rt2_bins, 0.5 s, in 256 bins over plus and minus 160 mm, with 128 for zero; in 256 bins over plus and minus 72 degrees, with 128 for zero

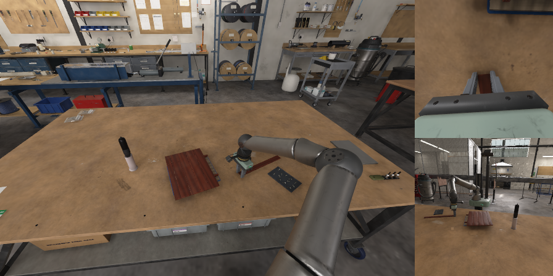R 585 -97 773, 0 0 -100, 93 37 0, 29. Base. Camera 19 142 1454, 80 -7 -60, -9 -100 0

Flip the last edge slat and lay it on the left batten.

0 115 162 194 128 128 128 192 128 128 128
